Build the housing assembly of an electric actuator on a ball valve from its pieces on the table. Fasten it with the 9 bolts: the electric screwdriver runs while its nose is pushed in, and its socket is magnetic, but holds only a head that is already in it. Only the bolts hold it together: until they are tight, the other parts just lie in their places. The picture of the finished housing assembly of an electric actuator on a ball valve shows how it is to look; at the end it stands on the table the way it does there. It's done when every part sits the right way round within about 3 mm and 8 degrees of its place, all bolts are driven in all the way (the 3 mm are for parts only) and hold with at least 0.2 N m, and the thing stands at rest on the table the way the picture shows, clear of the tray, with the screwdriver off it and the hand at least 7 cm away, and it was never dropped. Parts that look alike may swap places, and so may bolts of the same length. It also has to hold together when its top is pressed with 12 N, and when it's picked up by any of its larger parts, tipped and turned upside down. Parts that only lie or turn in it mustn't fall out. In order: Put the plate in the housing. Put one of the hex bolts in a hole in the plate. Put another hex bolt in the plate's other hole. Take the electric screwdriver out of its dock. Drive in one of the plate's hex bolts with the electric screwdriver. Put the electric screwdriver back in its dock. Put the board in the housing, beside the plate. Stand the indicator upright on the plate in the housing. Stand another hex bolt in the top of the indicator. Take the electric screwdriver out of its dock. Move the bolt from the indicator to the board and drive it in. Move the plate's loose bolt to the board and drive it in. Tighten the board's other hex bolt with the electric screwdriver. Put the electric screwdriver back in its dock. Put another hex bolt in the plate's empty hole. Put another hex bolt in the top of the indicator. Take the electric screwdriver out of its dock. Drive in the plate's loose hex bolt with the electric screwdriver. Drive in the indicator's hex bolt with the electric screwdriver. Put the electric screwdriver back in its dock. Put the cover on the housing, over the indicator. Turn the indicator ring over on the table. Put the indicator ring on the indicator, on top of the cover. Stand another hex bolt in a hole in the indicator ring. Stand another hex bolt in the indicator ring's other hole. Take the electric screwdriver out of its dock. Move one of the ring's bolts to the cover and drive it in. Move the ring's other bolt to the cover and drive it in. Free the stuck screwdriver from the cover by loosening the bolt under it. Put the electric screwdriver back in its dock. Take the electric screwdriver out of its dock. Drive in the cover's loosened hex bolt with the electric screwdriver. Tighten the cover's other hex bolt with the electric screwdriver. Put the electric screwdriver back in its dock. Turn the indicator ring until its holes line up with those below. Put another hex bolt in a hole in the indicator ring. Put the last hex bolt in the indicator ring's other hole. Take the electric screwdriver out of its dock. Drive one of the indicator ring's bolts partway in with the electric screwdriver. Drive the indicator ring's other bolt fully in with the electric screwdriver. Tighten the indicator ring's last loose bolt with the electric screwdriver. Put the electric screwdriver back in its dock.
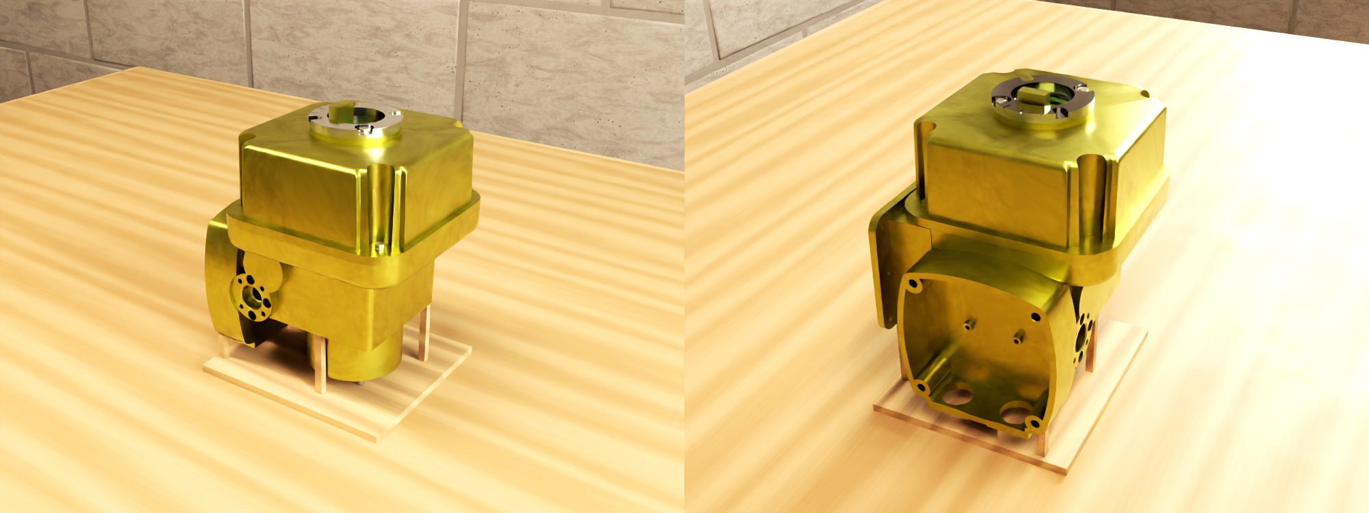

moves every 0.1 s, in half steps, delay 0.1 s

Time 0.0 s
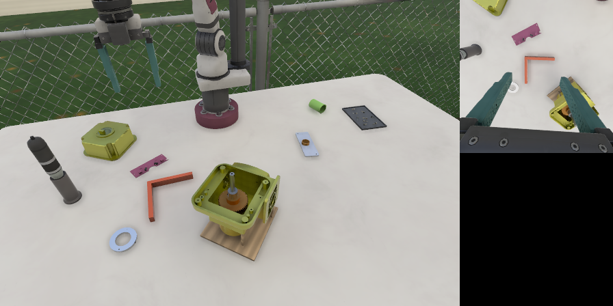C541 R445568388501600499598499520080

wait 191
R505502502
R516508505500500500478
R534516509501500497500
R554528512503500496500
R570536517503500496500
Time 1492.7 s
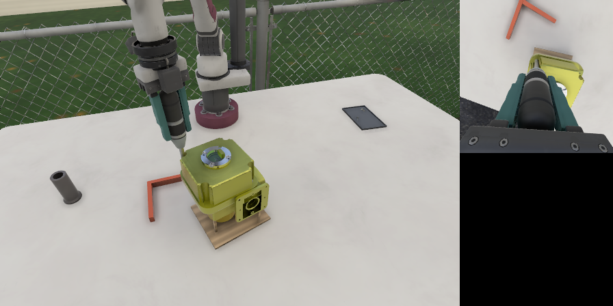C541 R471578356504600498580498560035

hold
hold
hold
hold
hold
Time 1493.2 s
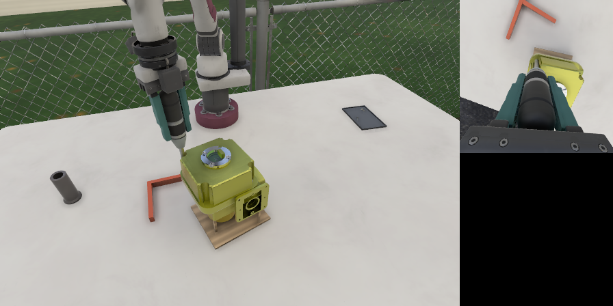C541 R471578356504600498580498560035

hold
hold
hold
hold
hold
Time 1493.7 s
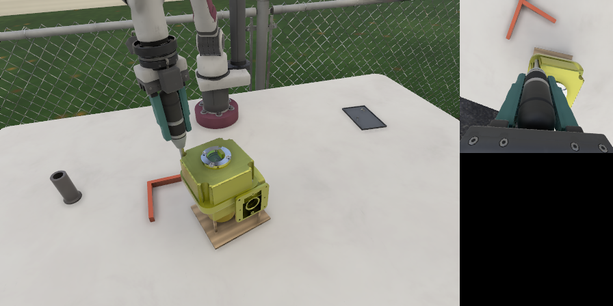C541 R471578356504600498580498560035

hold
hold
hold
hold
R498494501501504502500
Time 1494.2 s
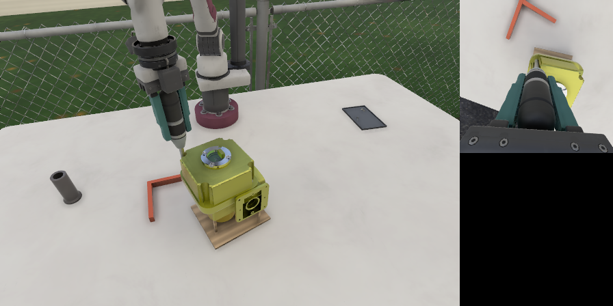C541 R471578356504600498580498560035

R498494501501528502500
R499496503504558503500
R501494502504576503500
R501494502504580503500
R501494502504580500500
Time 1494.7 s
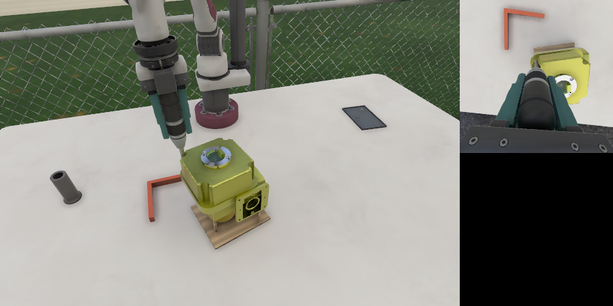C541 R471578356503600497599497514035

R501494502504576500500
R501494502504552500500
hold
hold
hold
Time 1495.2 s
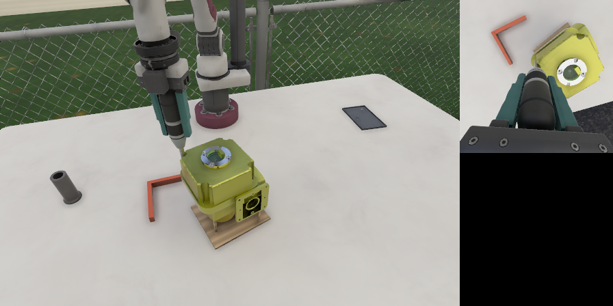C541 R471578356502600498597497477035

hold
hold
hold
hold
R501494502503500501514
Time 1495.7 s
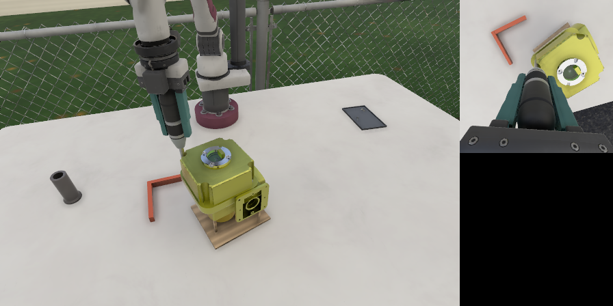C541 R471578356502600498597497477035

R501494502503500501509
hold
hold
hold
R500502500502500499500
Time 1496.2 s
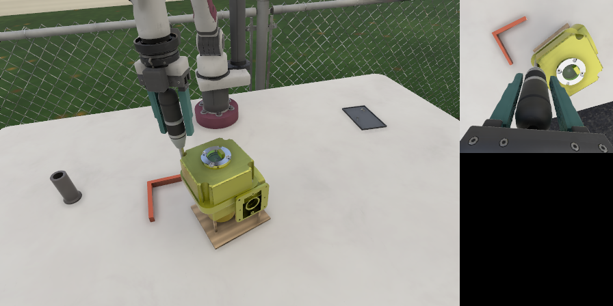C541 R471577356502600498597498477044

R500502500
hold
hold
hold
hold
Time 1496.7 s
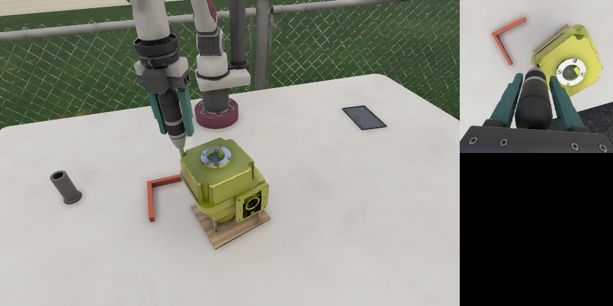C541 R471577356503600499597497477044

hold
hold
hold
hold
hold
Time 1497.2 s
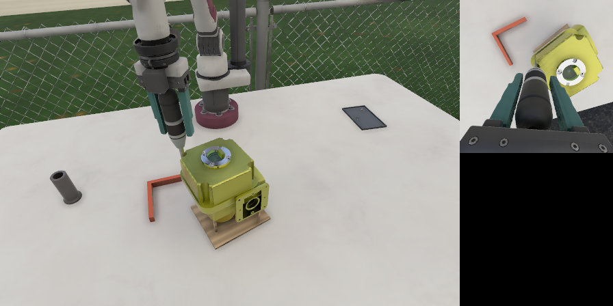C541 R471577356502600499597497477044

hold
hold
R498500501500504500500
hold
R498500501
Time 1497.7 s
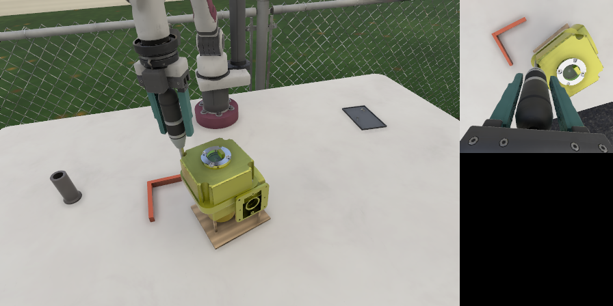C541 R471577356502600499597497475044

R498500501500502500500
hold
hold
hold
hold
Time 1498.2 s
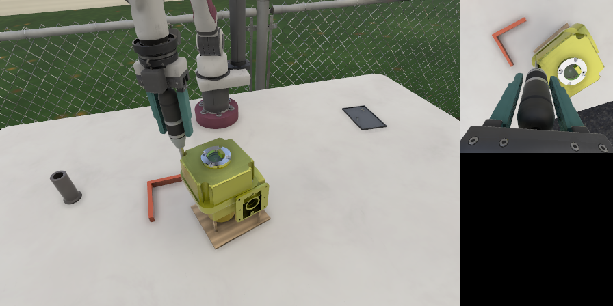C541 R470577356502600499597497474044

hold
hold
hold
hold
R500500500500500500460
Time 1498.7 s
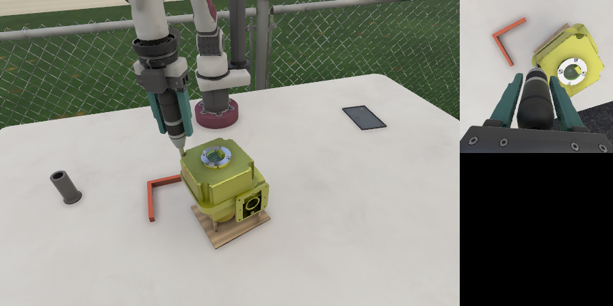C541 R470577356502600499597497474044

R500500500500500500460
R500500500500500500460
R500500500500500500463
hold
hold
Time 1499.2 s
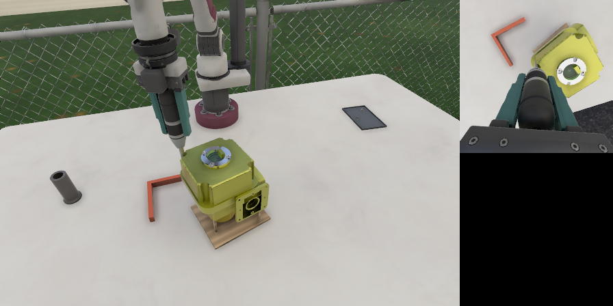C541 R471577356503600499597497474035

hold
hold
hold
hold
hold
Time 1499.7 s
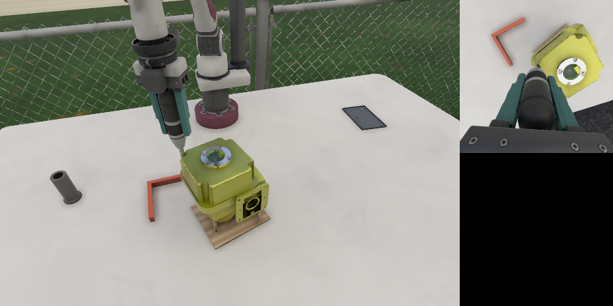C541 R470577356503600499597496474035

hold
hold
hold
hold
hold
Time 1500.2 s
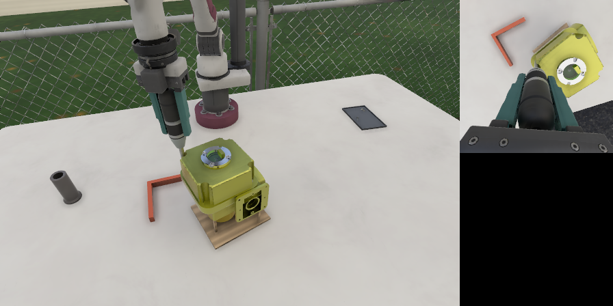C541 R471577356503600499597496474035

hold
hold
R500500500501498502500
R500500500501478502500
R500500500499452503500
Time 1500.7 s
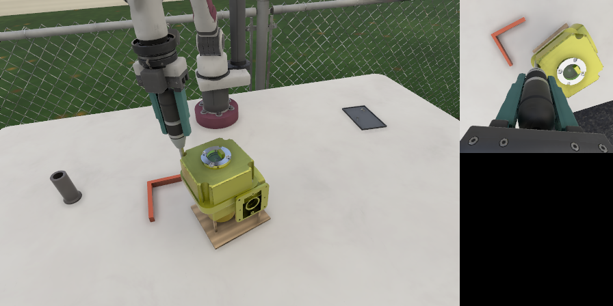C541 R471577356503600499598496480035

R500500500498434501500
R498500501498428501500
R500500500499428503500
R500500500498430501500
R500500500498450501500
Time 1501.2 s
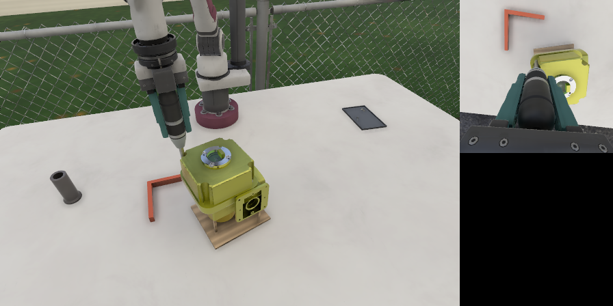C541 R471577356504600499591497541035

R500500500498476501500
hold
hold
hold
hold
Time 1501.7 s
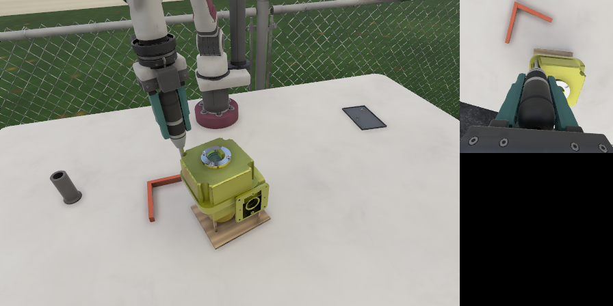C541 R471577356504600499586497551035

hold
hold
R497500499502500499500
R497500499503500496500
R497500499505500493500
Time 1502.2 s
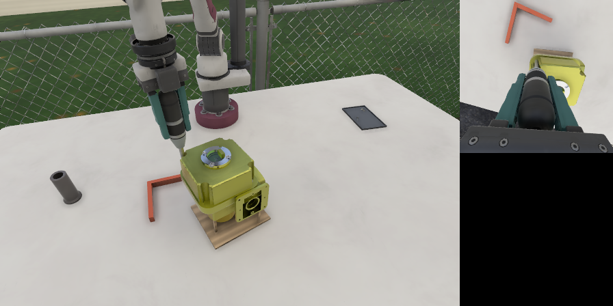C541 R470577356505600499586496551035

R497500499504500491500
hold
hold
hold
hold
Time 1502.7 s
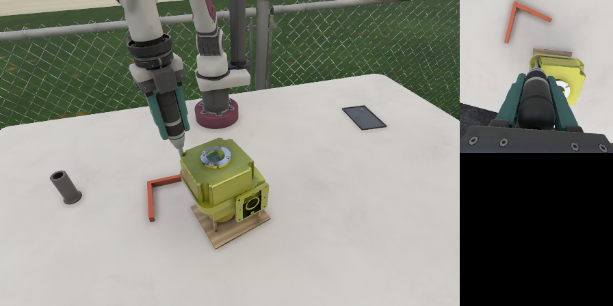C541 R470577356506600500586495551035

hold
hold
hold
hold
hold
